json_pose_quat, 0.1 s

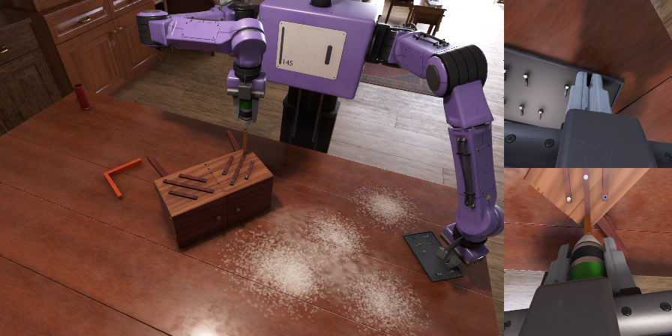R 390 -94 290, 0 -1 -100, 26 -97 1, 37. L 432 542 17, -12 14 -98, 77 64 0, 5. Base. Camera 1066 182 785, -68 -25 -69, -38 93 3
{"right": {"position": [0.390, -0.094, 0.290], "rotation": [0.004, 0.991, 0.132, 0.001], "gripper": 0.037}, "left": {"position": [0.432, 0.542, 0.017], "rotation": [0.085, -0.421, -0.902, -0.040], "gripper": 0.005}, "base": [0.000, 0.000, 0.000]}

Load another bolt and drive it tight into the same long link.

{"right": {"position": [0.389, -0.095, 0.291], "rotation": [0.001, 0.991, 0.132, 0.001], "gripper": 0.027}, "left": {"position": [0.434, 0.539, 0.018], "gripper": 0.007}}
